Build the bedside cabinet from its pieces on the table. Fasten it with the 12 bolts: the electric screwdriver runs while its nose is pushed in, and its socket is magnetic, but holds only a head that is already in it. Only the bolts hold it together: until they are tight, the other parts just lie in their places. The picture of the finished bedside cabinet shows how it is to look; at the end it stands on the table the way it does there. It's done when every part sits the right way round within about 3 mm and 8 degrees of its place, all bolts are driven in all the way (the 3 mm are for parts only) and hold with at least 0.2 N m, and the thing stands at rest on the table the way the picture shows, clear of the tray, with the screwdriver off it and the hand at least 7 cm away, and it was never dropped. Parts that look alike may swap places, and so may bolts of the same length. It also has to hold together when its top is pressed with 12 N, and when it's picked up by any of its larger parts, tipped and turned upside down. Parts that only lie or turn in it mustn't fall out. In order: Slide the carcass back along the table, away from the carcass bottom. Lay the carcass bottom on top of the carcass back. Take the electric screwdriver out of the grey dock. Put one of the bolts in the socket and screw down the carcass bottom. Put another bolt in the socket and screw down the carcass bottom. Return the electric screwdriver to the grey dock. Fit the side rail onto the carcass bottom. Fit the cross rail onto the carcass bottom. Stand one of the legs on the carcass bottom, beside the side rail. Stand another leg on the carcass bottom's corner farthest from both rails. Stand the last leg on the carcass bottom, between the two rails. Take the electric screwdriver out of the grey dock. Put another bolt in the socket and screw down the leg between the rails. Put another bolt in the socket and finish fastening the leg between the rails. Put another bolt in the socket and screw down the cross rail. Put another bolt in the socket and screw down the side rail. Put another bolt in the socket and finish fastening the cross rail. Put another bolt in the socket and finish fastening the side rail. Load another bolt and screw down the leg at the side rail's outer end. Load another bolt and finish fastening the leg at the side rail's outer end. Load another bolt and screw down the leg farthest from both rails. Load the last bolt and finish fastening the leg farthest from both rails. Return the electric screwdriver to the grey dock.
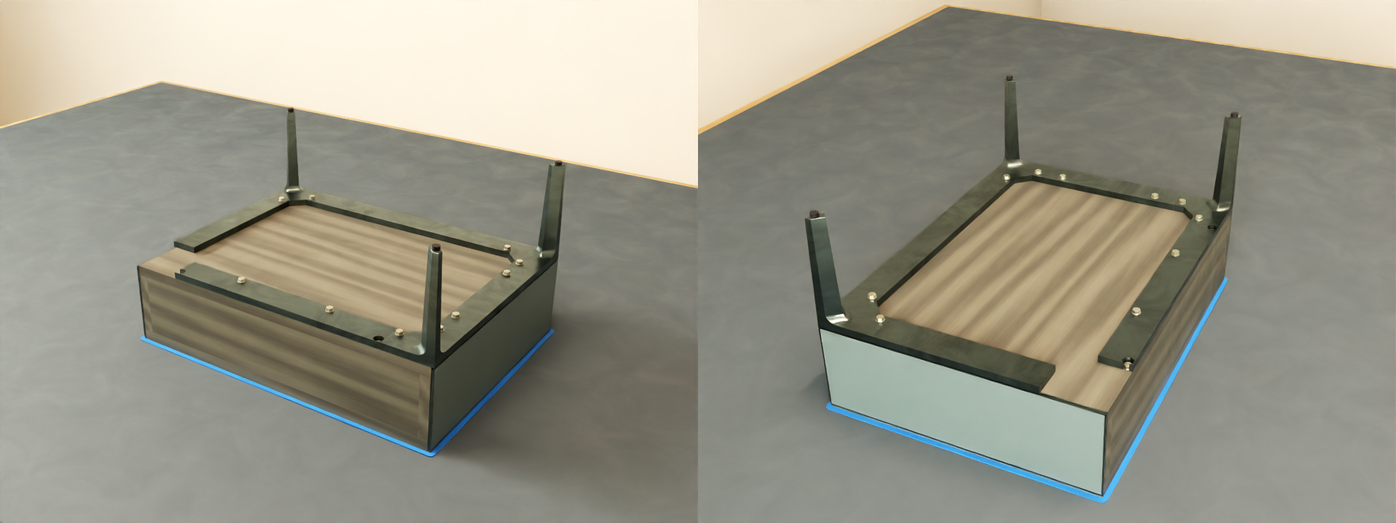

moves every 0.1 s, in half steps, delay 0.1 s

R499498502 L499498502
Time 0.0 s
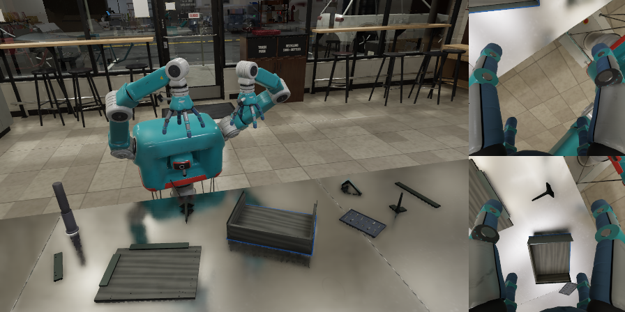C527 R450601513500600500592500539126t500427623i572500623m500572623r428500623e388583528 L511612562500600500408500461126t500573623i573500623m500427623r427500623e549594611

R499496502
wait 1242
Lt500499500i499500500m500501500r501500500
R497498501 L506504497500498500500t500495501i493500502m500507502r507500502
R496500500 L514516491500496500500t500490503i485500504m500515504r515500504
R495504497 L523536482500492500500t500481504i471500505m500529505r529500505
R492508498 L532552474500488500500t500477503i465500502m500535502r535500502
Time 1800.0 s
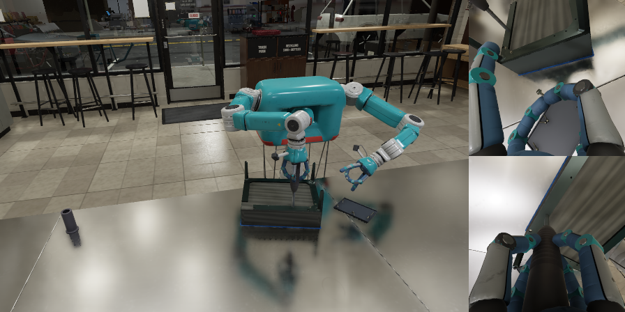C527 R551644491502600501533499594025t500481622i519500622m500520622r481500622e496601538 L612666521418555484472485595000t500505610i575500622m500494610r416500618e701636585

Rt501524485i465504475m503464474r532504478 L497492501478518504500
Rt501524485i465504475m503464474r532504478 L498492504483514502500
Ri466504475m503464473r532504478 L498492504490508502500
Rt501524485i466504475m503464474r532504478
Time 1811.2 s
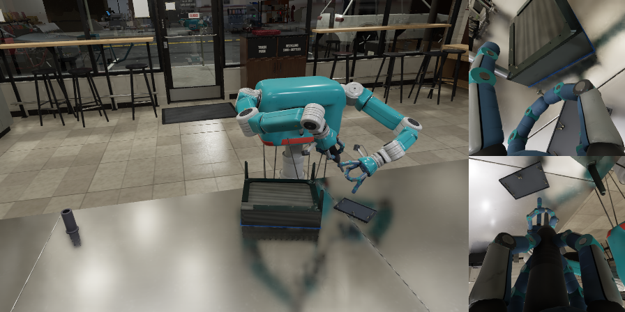C527 R588627506550579536523448582025t500481622i518500622m500520622r481500622e513605537 L611665521414550487484500599000t500505610i575500622m500494610r416500618e700638586

R512504511506512505500t501524485i465504474m503463471r532505477
R508502506505508503500t501524485i465504474m503463471r532505477
Rt501524485i465504474m503463471r532505477
R501496503500502500500t501524485i465504474m503463471r532505477
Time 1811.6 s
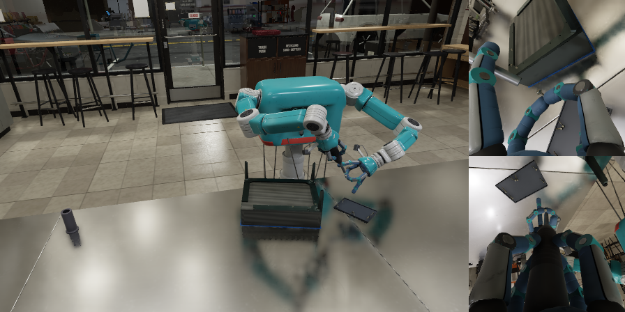C527 R591629507550579536532445577025t500481622i518500622m500520622r481500622e513606537 L611665521414550487484500599000t500505610i575500622m500494610r416500618e700638586

Rt501524485i465504474m503463471r532505477
Rt501524485i465504474m503463471r532505477
Rt501524485i465504474m503463471r532505477
Rt501524485i465504474m503463471r532505477
Rt501524485i465504474m503463471r532505477
Rt501524485i465504474m503463471r532505477
Rt501524485i465504474m503463471r532505477
Rt501524485i465504474m503463471r532505477
Rt501524485i465504474m503463471r532505477
Rt501524485i465504474m503463471r532505477
R499496502t501524485i465504474m503463471r532505477
Rt501524485i465504474m503463471r532505477
Rt501524485i465504474m503463471r532505477
Rt501524485i465504474m503463471r532505477
Rt501524485i465504474m503463471r532505477
Rt501524485i465504474m503463471r532505477
Rt501524485i465504474m503463471r532505477
Rt501524485i465504474m503463471r532505477
